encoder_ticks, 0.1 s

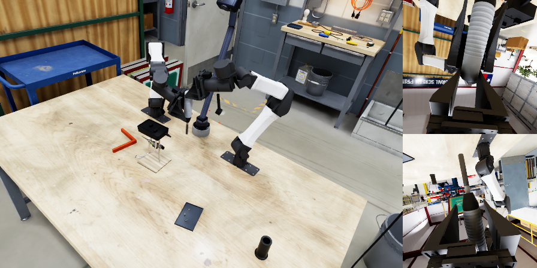R joints 50 -3 100 31 41 -30, 223 75 245, -26 88 -40, -96 -27 1, 56. L joints 32 -34 102 44 50 -13, 222 79 355, 26 -92 -28, 96 28 -2, 36. Camera 1019 725 921, -65 -46 -60, -63 77 9
2618,2017,3181,2404,2509,1706,56,2410,1658,3206,2550,2612,1896,36

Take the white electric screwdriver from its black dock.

2619,2017,3181,2403,2510,1707,56,2410,1658,3206,2550,2612,1896,26
